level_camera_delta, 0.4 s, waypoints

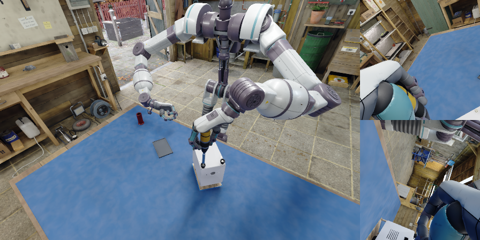R -90 694 848, 35 20 -92, 94 -5 35, 0, tips 25 50 133, 28 65 134, 9 55 81. L 72 504 459, -4 100 -2, 98 4 20, 26, tips 22 -33 153, 33 -76 154, 9 -82 154. Base. Camera 843, -3 64 77, 100 5 0

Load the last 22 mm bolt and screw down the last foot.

R500500500500500500501t500502499i500499500m500500500 L500503500500500500485t501471491i499507498m499520491 B500500500
